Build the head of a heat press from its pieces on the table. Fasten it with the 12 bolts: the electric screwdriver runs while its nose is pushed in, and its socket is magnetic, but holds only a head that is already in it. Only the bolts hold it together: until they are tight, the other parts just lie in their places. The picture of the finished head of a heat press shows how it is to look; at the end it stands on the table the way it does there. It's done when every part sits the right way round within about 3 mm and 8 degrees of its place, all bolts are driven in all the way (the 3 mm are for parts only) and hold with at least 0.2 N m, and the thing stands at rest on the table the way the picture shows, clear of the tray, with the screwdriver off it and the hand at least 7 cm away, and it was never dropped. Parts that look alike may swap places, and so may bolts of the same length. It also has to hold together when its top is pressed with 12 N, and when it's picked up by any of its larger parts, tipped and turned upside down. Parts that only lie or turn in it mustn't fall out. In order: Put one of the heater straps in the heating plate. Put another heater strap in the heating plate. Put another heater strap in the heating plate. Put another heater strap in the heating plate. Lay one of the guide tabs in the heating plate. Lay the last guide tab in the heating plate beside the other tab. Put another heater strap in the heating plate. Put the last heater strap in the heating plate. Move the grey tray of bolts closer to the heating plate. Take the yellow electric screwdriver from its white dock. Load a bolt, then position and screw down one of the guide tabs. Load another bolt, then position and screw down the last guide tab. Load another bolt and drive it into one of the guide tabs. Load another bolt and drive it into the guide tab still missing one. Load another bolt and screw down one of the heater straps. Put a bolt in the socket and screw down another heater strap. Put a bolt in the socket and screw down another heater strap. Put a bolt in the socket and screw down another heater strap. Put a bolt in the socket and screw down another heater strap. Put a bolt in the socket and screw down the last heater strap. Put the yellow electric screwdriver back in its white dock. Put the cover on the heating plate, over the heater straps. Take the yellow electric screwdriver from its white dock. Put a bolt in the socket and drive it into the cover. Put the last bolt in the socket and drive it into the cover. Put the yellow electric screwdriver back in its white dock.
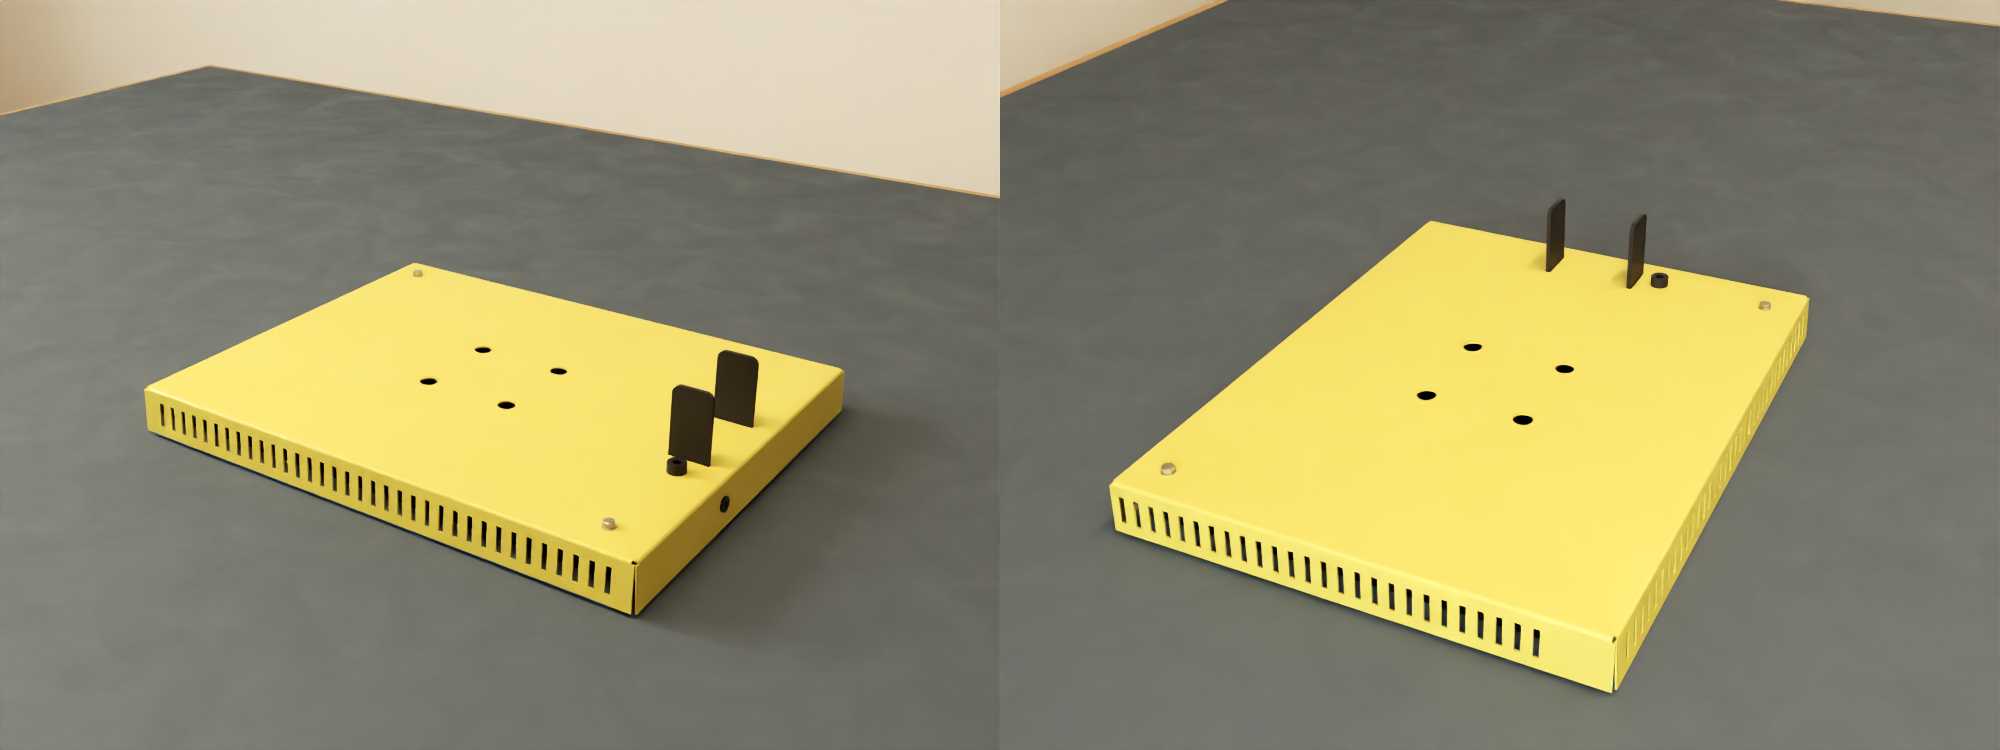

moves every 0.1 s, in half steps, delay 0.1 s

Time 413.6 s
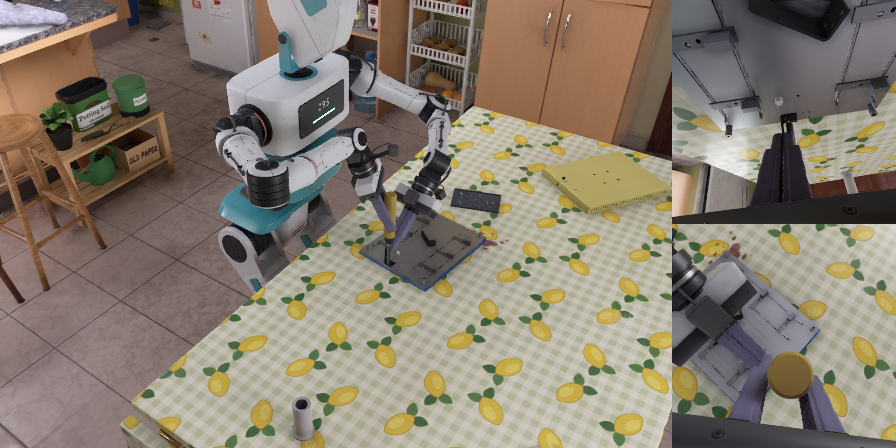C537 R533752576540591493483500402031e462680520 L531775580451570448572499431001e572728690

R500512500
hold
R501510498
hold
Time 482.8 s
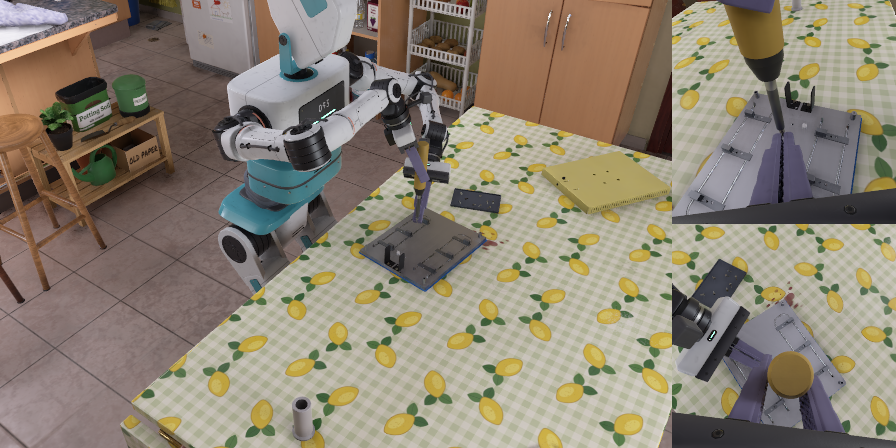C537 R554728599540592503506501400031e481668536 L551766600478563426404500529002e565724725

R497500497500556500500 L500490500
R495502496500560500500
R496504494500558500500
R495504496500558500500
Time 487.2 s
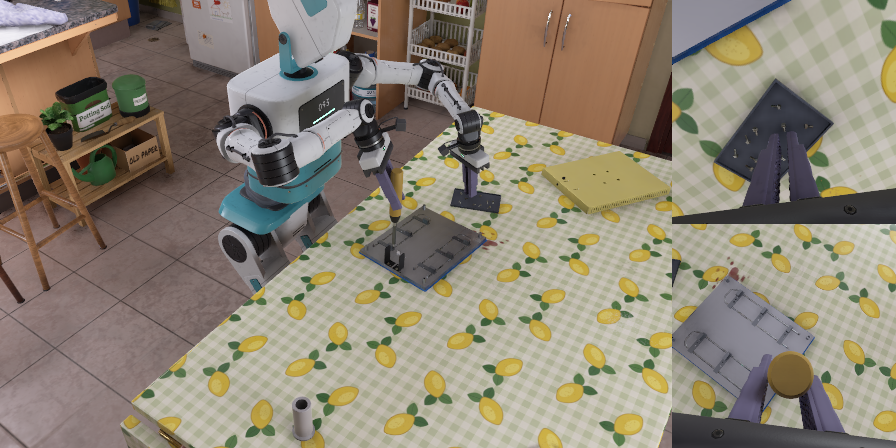C537 R536736578539592490473500404031e465670524 L600783656515598508451500587009e570713723

R498554504 Le503494499
R497540501
R496522498 L499500502
hold
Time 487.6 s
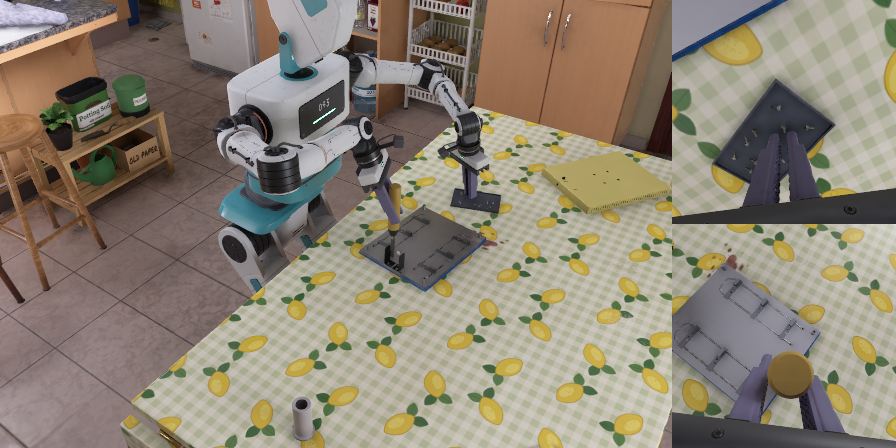C537 R535748579539592490474500403031e467675524 L600784656516598509451500587009e570712722

L500500500
hold
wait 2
R499498502500498500500
hold
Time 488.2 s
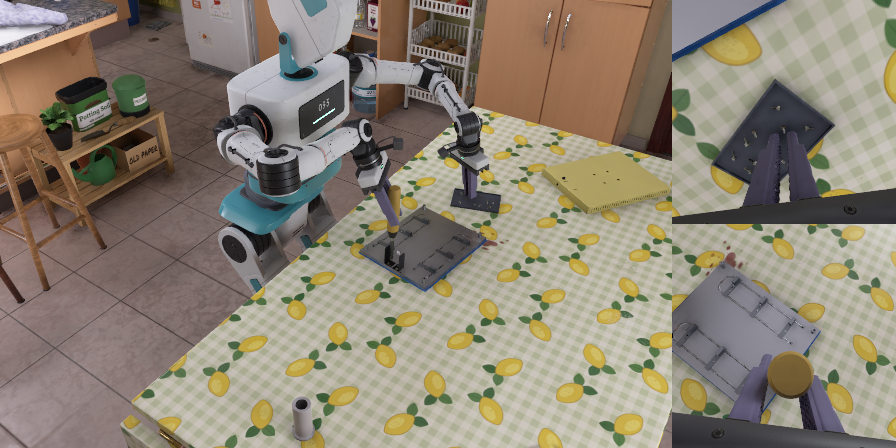C537 R535749578539592490474500403031e467676523 L600784656516598509451500587009e570713722

hold
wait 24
R501498498 L500502500
R502500496 L499508502
L499512502
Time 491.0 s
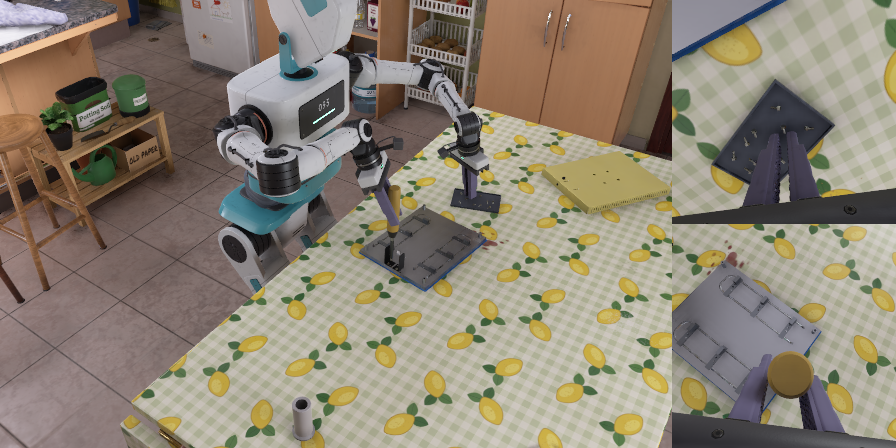C537 R535749578539592491475500403031e467676523 L600784656516598509451500587009e570713722

R498500499 L499510502
R498502499 L499506502
R500504500
R500504500
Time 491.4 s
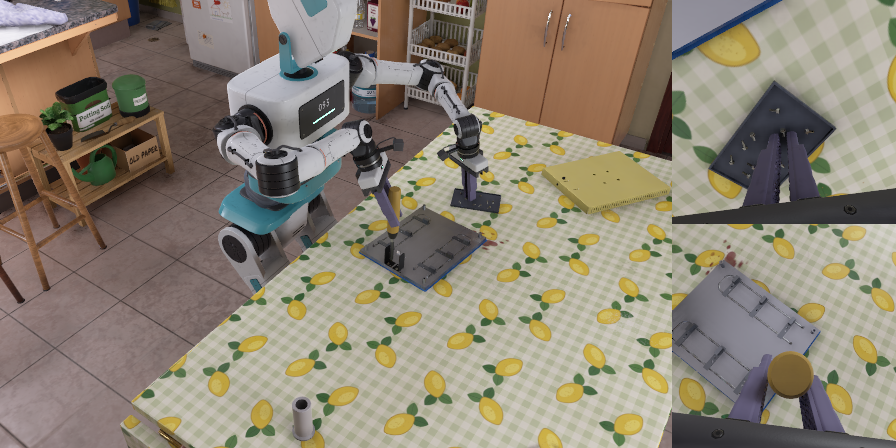C537 R535749578539592490475500403031e466676523 L600786657516598509451500587009e570713723

hold
hold
R500498500
hold
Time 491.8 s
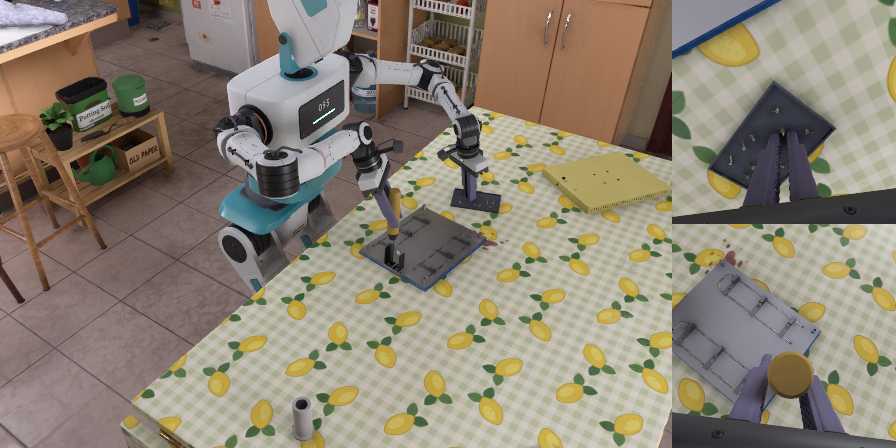C537 R535750578539592491475501403031e466677523 L600787657516598509451500587009e570713723

R500498500498500499500
hold
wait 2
R500500500
R501506498
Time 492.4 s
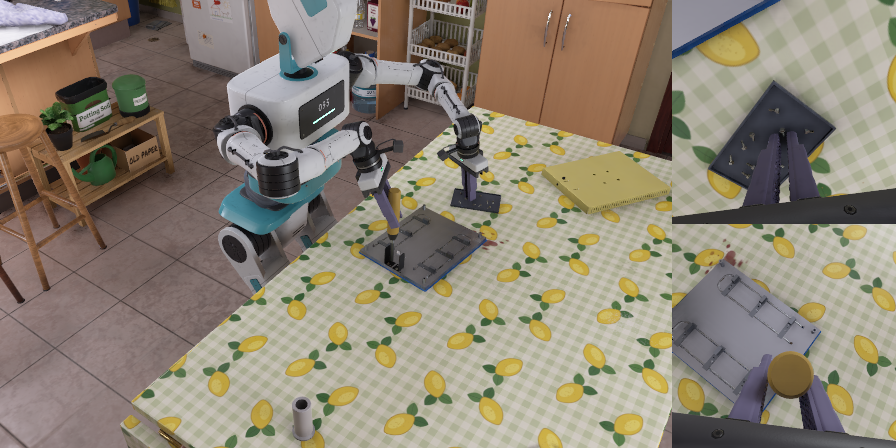C537 R535750578539592490475500403031e466677523 L600787657516598509451500587009e570713723

R501506498
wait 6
L500500500500500500491
R500506500
R498508499
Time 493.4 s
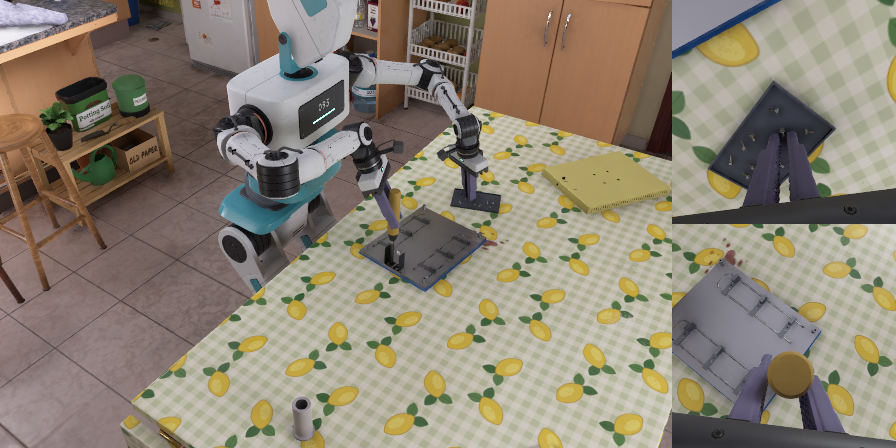C537 R535751578539592491475501403031e467677523 L600787657516598509451500587009e570713723

R498510499
R498512499
R500512500
R501512498
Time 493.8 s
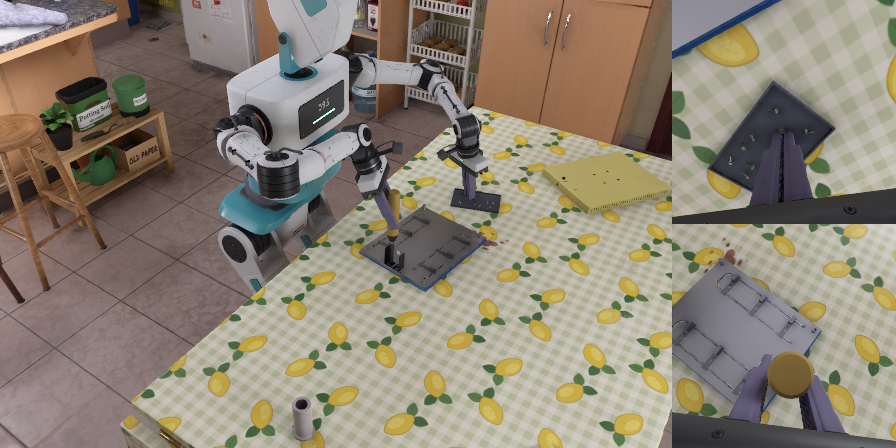C537 R535752578539591490475500403031e467678523 L600786657516598509451500587002e570713723

hold
hold
R501510498
R501512498
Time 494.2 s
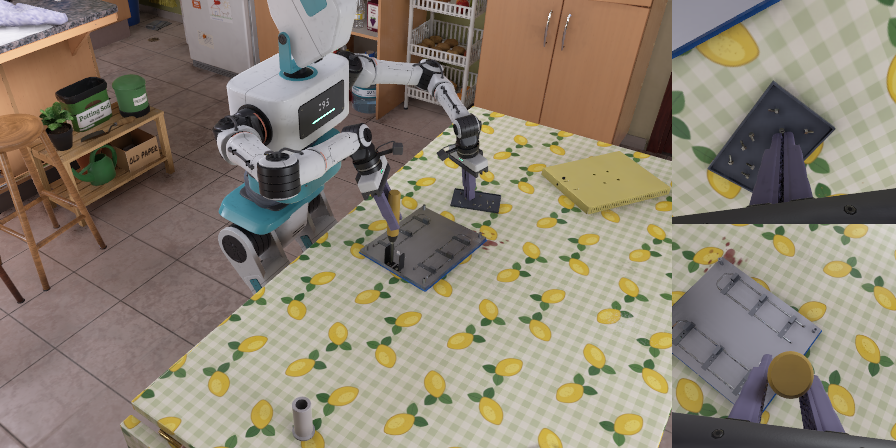C537 R535752578539592490475500403031e467678523 L600787657516598509451500587002e570713723

L501498498
L501494498
L501488498
R501512498 L500482500
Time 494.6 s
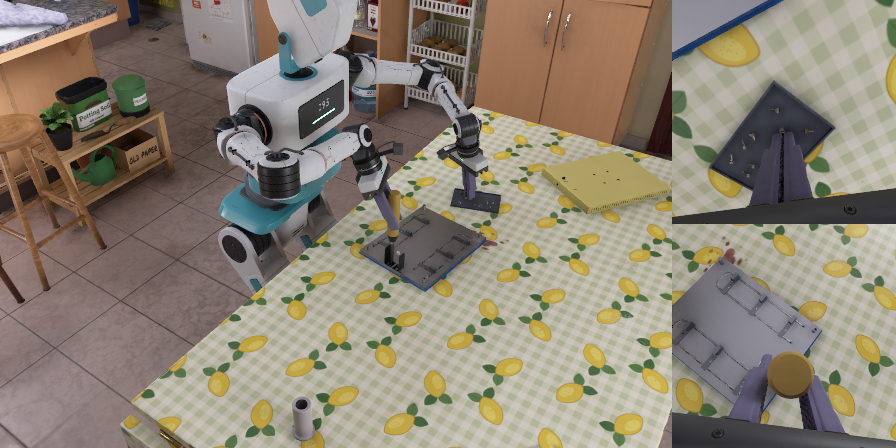C537 R535752578539592490475500403031e467678523 L600786657516598509451500587002e570713723

L500486500
R501514498
hold
R499512497
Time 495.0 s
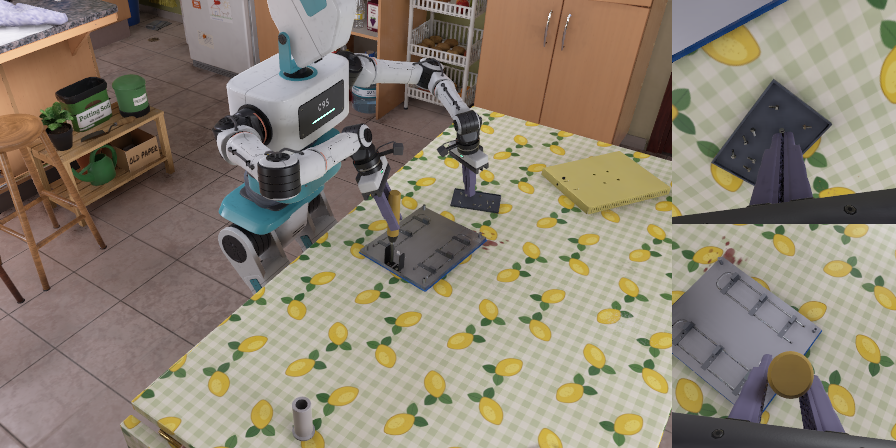C537 R535752578539592490475500403031e467678523 L600783657516598509451500587002e570712723

hold
R499514497
hold
R500512500
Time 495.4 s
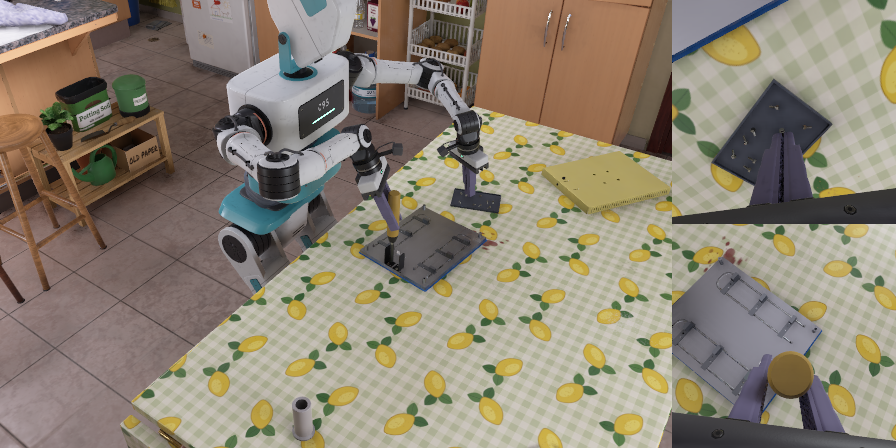C537 R535752578539592490475500403031e467678523 L600783657516598509451500587002e570712723

hold
R501512498
R501512498
hold
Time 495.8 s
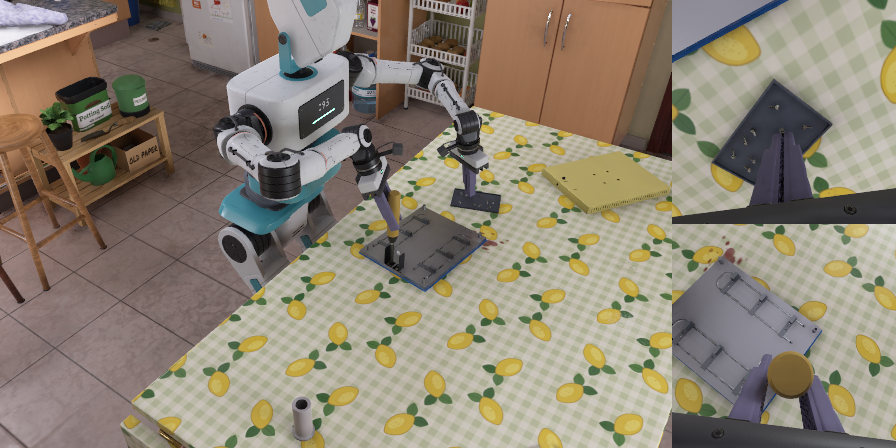C537 R535753578539592490475500403031e467678523 L600783657516598509451500587002e570712723

hold
hold
hold
hold
